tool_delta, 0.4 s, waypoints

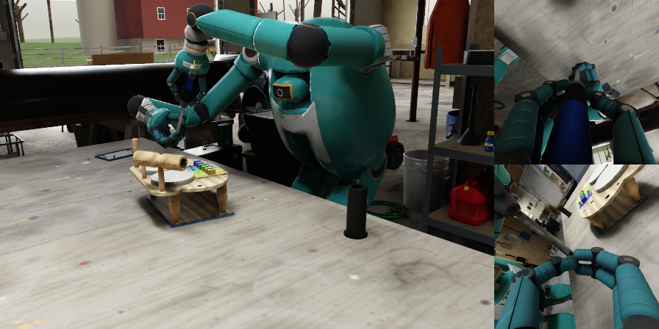R -206 261 1283, 65 30 -70, -63 73 -27, 0, tips 0 -6 128, 12 4 130, -12 4 130. L -177 145 1245, -28 88 38, -96 -24 -15, 17, tips 0 18 145, 12 -18 146, -12 -15 147. Base. Camera 383, -1 26 96, 100 3 0

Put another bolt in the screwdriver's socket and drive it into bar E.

R500500500t500501499i500499499m500500499 L503499503499498465485t500474487i500526487m500515494 B500500500
